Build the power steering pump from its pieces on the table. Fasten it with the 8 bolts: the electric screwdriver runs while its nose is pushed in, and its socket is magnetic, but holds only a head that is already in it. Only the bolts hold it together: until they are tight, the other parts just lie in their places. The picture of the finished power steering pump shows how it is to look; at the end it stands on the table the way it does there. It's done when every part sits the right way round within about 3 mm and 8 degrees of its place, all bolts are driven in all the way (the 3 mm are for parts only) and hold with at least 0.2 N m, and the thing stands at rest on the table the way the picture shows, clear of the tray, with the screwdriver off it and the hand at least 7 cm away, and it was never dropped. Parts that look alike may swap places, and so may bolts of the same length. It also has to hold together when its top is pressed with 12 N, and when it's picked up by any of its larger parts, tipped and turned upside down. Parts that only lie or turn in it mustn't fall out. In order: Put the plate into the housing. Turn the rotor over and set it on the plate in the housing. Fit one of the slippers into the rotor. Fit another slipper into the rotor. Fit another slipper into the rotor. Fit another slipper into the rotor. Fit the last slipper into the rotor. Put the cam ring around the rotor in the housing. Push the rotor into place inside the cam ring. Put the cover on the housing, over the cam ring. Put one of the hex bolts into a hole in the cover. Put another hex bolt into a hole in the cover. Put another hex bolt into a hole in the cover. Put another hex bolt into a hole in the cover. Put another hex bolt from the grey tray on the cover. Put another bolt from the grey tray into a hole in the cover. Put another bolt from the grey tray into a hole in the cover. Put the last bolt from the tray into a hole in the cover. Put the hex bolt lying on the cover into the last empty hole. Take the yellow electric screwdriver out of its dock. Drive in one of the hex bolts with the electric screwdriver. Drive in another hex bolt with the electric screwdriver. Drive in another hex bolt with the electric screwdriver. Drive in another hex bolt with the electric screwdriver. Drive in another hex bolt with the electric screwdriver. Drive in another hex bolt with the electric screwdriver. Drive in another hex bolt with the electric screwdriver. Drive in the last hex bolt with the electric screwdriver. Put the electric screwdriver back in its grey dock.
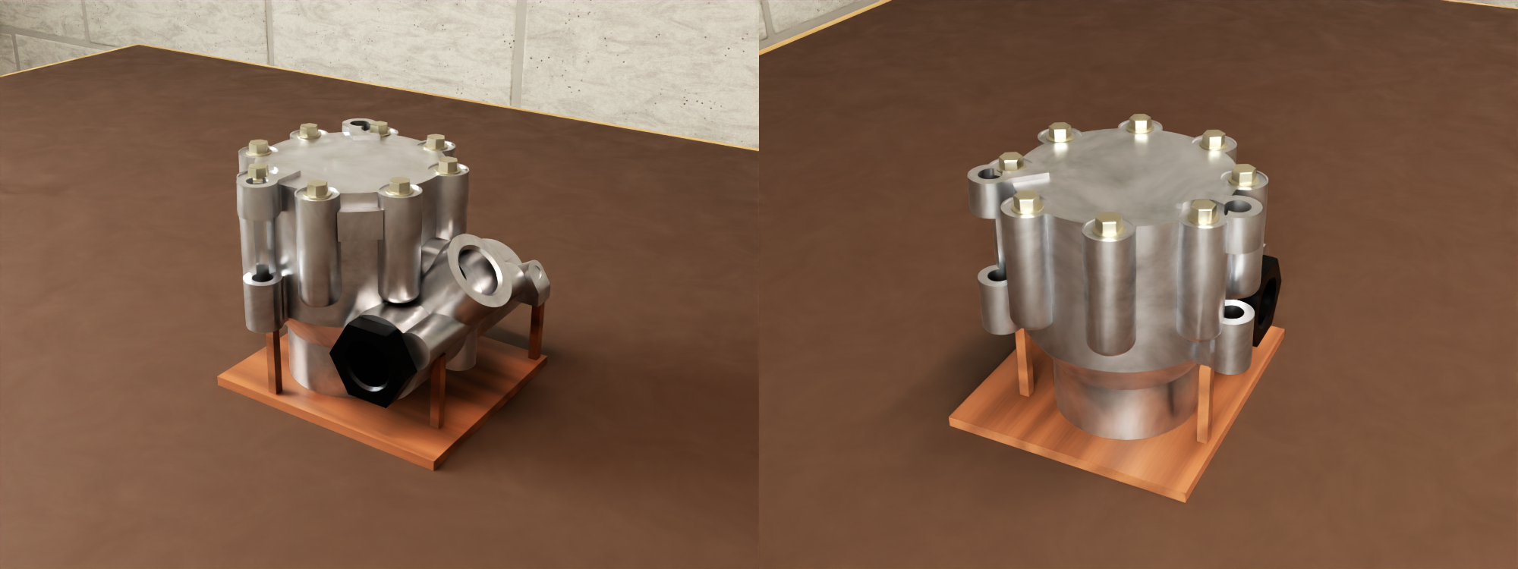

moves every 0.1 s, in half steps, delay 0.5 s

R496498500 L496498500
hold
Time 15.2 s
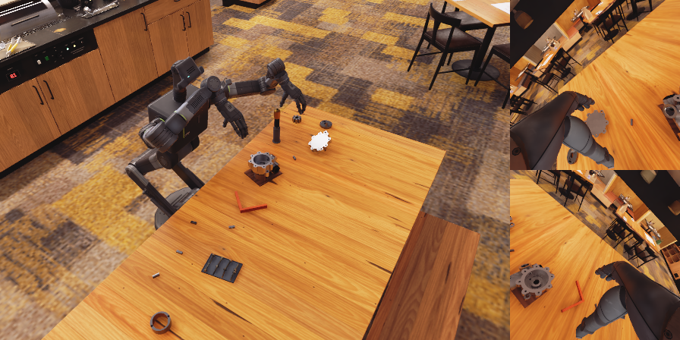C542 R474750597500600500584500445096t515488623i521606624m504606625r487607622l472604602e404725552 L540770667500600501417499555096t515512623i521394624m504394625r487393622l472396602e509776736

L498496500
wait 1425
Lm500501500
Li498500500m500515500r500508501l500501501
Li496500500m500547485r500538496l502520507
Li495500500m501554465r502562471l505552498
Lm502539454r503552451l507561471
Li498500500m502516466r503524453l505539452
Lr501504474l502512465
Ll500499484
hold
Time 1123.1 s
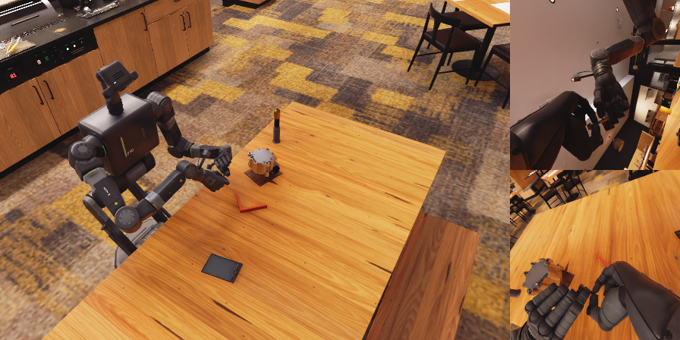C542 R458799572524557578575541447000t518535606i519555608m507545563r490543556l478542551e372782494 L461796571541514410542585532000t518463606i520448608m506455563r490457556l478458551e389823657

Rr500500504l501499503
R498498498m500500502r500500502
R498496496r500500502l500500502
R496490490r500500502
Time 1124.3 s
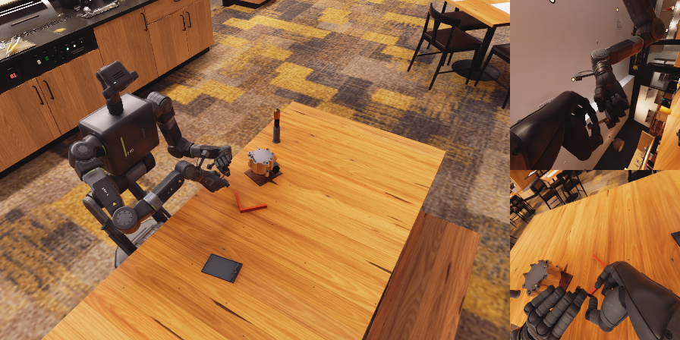C542 R457796568524558578575541447008t517530606i518563608m506543574r490540566l479539559e369780491 L461795572541514410542585532000t518463606i520448608m506455563r490457556l478458551e389823658

R511526400478492495500i500498500m500500497r500500497l501501498 L526458541524472509500
R511530400478492497500t500501500m500500497l500500498 L528464541526470509500e537442604
R513530398478492497500t499497502i499502502m500499504r500499503l500499504 L528472543524470509500
R515528397478494495500m500499504 L528478541524470507500
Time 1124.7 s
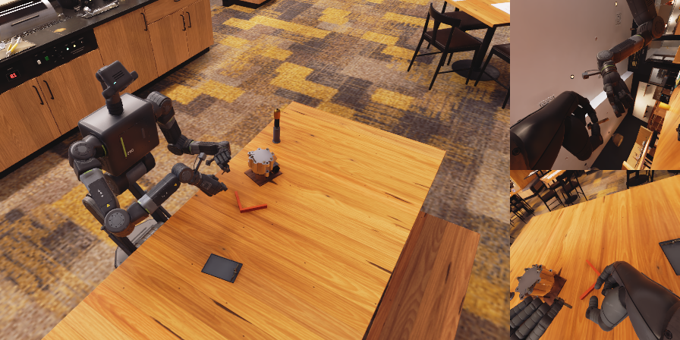C542 R457795556524561575576537446003t518534605i518560606m506543572r490540564l479539557e364777485 L463792577547520414538583540000t518463606i520448608m506455563r490457556l478458551e389821667

R513530396478494495500t500497501r500500502l499500503 L526484539524472507500
R513530398478494495500m500501502r499500502l500500501 L528488539524472507500
R513530398476492495500l500500501 L530494543524470509500
R513528398476492495500r500501502e490488490 L532496544524468509500
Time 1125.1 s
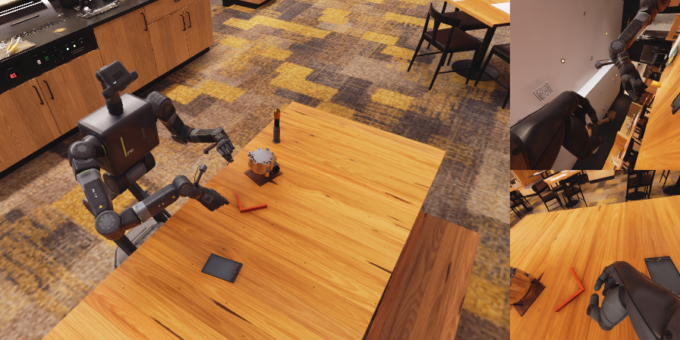C542 R459801536522571567579527446000t518536605i519558606m506543568r491540561l479540555e359773480 L469786586560537429523577560000t518463606i520448608m506455563r490457556l478458551e395810685

R513526398478492495500m500501501 L530498545524468509500
R513528398478494495500 L530498545526468509500
R513530400478494495500 L530498543526470509500
R513530400476494495500 L534496542526470509500
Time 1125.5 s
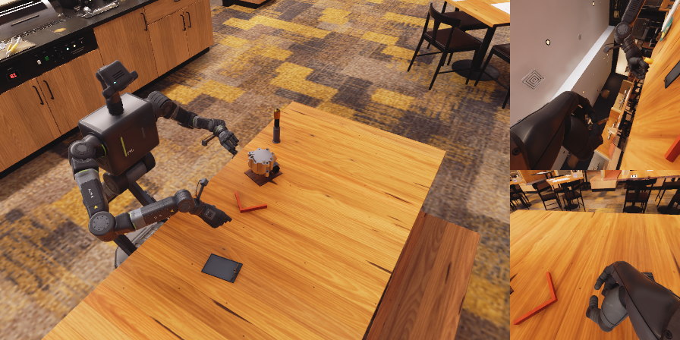C542 R462808516521580557583516446004t518533606i518561608m506543573r490539565l479539559e355772477 L475783595569550448507567574000t518463606i520448608m506455563r490457556l478458551e399805692

R513530398476492495500 L532496540524470509500
R511530396476492495500 L532496542526470509500
R511530400478492495500 L532496542526470507500
R512538414480494495500 L532496542526470507500
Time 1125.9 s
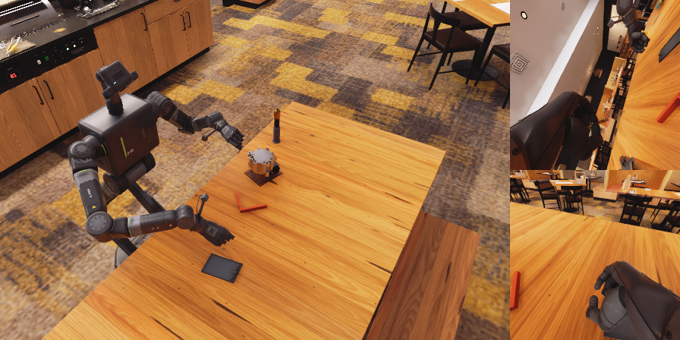C542 R465814495521587545586506449004t518533606i518561608m506544574r490540567l479539560e355771476 L481784605574561473486554583000t518463606i520448608m506455563r490457556l478458551e402808686

R517552443484496495500 L530500543524470509500
R517562475490498498500 L530508543524472509500
R514560497 L530520543526470509500
R510544506 L530528541526470509500
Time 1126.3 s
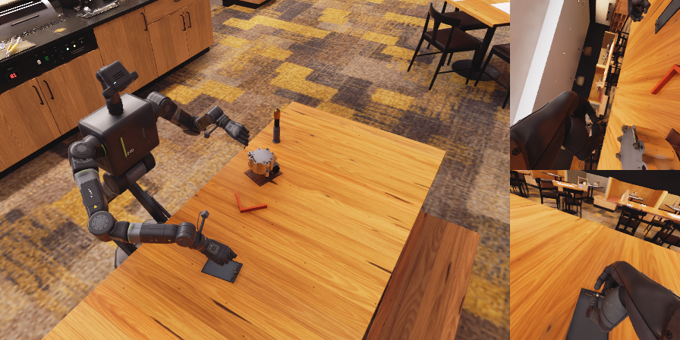C542 R468820475522592532589495454004t518533606i518561608m506544574r490540567l479539560e358771478 L488784614573568499466538586000t518463606i520448608m506455563r490457556l478458551e411806684

L530536541526470509500
L528542537524474507500
R498498498 L524544535520476507500
L521544529516482505500
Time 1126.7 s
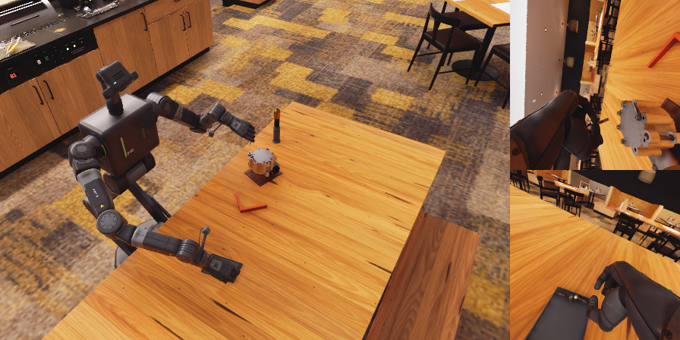C542 R471831464523594525590490457004t518533606i518561608m506544574r490540567l479539560e364775484 L494785623567571524448521583000t518463606i520448608m506455563r490457556l478458551e419802683

L511544517510490502500
L504538506504496500500
L498520500i500504498
hold
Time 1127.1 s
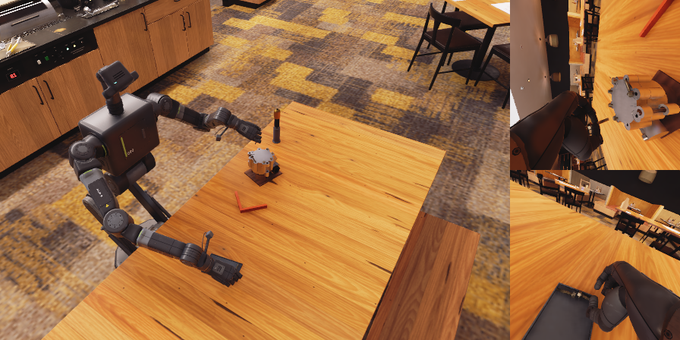C542 R472835465523594524590490457004t518533606i518561608m506544574r490540567l479539560e366777486 L500793632555568547432505573000t518463606i520448608m506455563r490457556l478458551e422801682

hold
Li500505498
hold
hold
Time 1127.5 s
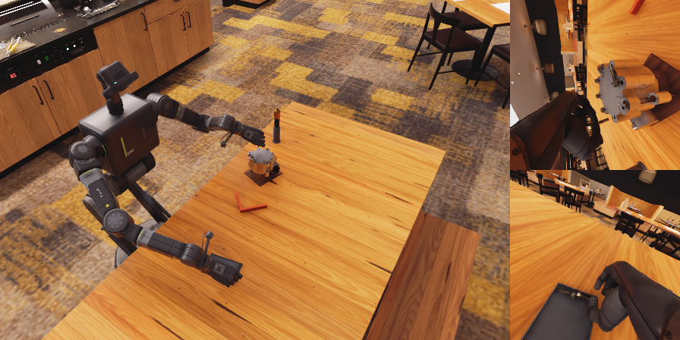C542 R472836465523594524590489457004t518533606i518561608m506544574r490540567l479539560e366777486 L502801636551566555427499568000t518463606i520448608m506455563r490457556l478458551e420802682

Lt501495497
hold
hold
hold
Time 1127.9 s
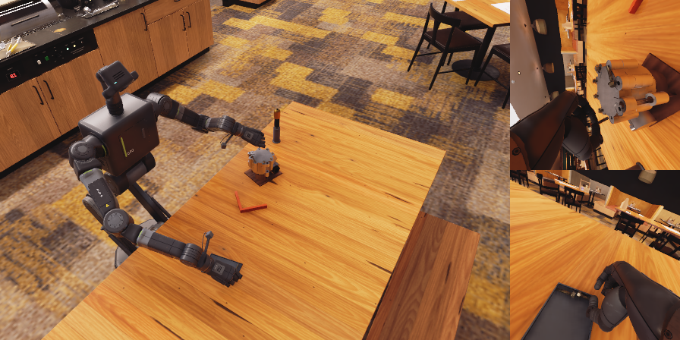C542 R472836465523594524590489457004t518533606i518561608m506544574r490540567l479539560e366777486 L502801636551566555427500568000t518463606i519448609m506455563r490457556l478458551e420802682

hold
hold
hold
hold
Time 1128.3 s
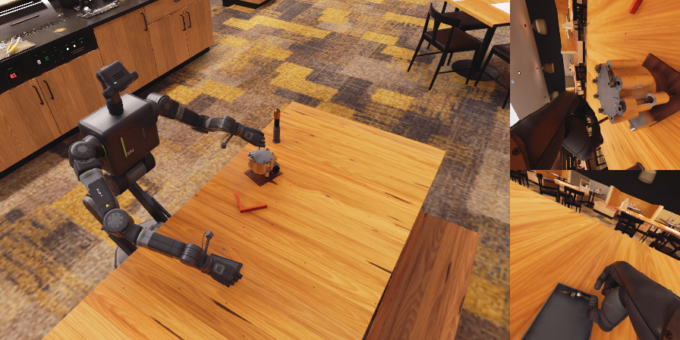C542 R472836465523594524590489457004t518533606i518561608m506544574r490540567l479539560e366777486 L502801636551566555427500568000t519463606i519448609m506455563r490457556l478458551e420802682

hold
Li501505497
hold
hold
hold
hold
hold
Lt500495498
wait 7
